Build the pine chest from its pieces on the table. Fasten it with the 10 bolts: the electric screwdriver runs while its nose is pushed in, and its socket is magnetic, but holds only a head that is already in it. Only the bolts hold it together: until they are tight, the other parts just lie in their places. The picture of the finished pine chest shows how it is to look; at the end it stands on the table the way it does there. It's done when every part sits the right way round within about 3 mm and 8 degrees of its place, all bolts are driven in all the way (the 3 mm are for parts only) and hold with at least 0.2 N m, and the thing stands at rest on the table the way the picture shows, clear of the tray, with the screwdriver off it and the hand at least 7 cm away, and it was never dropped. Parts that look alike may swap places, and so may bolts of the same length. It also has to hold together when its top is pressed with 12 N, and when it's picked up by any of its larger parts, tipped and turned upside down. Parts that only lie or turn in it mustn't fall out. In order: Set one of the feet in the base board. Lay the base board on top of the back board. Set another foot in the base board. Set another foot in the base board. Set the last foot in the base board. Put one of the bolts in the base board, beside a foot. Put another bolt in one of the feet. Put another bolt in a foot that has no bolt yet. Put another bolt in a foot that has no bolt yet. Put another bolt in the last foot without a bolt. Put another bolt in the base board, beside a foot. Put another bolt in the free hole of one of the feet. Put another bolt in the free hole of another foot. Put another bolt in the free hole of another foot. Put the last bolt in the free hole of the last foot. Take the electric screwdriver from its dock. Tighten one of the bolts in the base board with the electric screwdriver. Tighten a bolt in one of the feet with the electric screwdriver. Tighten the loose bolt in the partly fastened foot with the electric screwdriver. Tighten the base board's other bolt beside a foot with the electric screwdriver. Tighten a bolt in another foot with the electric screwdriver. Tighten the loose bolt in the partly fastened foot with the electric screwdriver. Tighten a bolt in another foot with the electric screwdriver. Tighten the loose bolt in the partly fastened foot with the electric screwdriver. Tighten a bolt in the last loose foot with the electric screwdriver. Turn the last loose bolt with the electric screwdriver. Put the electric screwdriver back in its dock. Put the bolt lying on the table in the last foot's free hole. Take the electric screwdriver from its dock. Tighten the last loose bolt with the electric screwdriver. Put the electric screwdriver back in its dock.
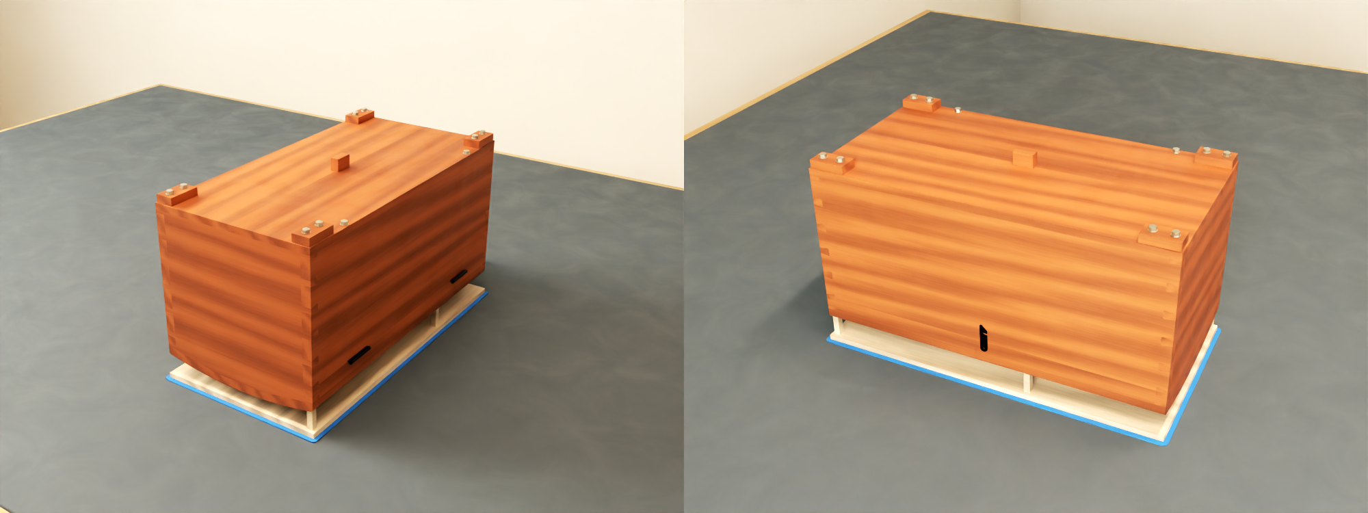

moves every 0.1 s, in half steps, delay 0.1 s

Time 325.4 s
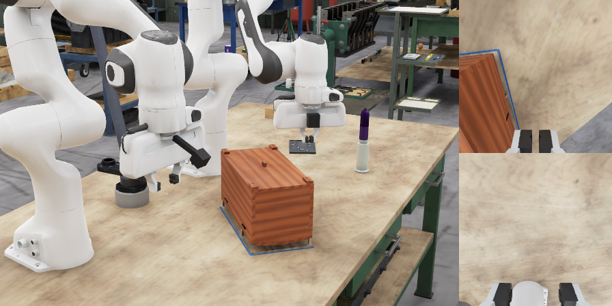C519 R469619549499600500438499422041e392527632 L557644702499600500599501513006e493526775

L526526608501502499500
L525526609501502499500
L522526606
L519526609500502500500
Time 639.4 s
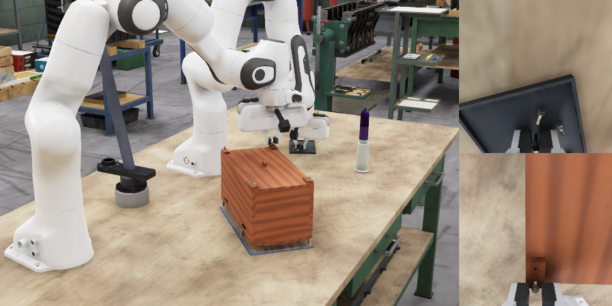C519 R530645700499600500404500471011e442542639 L564690825500600499407500536006e524540798

R500496500
R500492500
R501484501
R501480501
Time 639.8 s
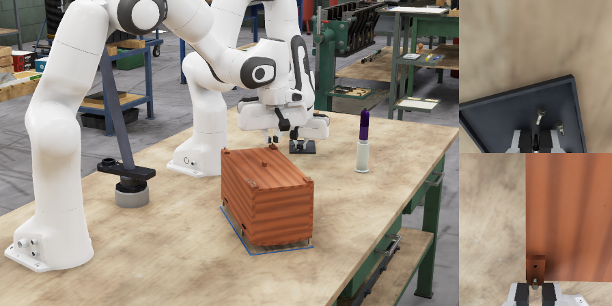C519 R530644700499600500404499471011e441542639 L564690825500600499407500536006e524540798

R500482500
R499488499
hold
R500496500
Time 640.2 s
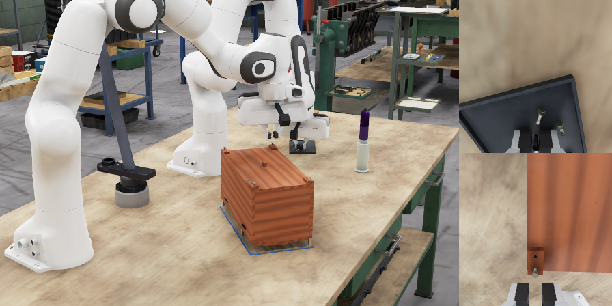C519 R530641700499600500404500471011e440541638 L564690825500600499407500536006e524540798

hold
hold
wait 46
L500502500
hold
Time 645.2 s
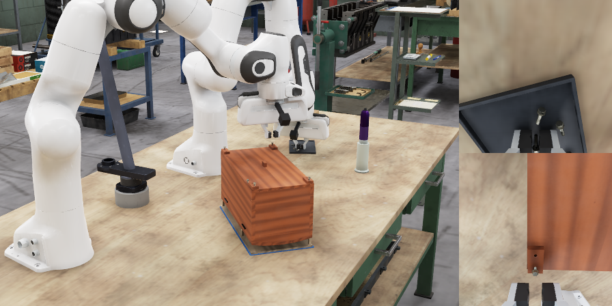C519 R530640700499600500404500471011e440541638 L564690825500600499407500536006e524541798

hold
L500500500500498500494
hold
hold
